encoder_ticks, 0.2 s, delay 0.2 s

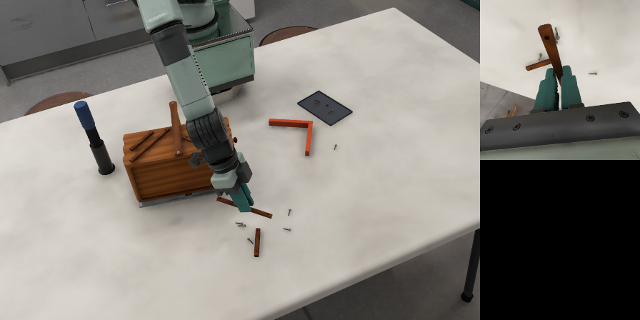R joints 28 60 21 89 -4 22 -66, 580 -117 82, 26 21 -94, -76 65 -7, 11. Camera 1239 -337 920, -67 22 -70, 39 92 -8
2365,2730,2281,3060,2008,2297,1295,11

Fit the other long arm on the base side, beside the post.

2036,2596,1966,3093,1879,2520,1530,0
